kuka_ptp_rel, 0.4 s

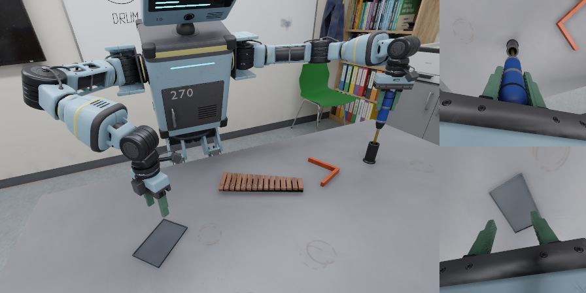R joints 120 38 -118 94 -85 66 -67, 520 -228 121, 0 0 -100, 86 51 0, 60. L joints 105 75 -76 65 85 -97 -46, 455 655 246, -1 0 -100, -57 -82 1, 34. Torso joints 448. Base. Camera 1058 -186 585, -84 25 -49, 32 95 -7

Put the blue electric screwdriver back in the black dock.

L: PTP_REL {A1 -5.88, A2 0.09, A3 -0.87, A4 0.01, A5 1.49, A6 6.56, A7 0.09}
L: GRIP(19.8)
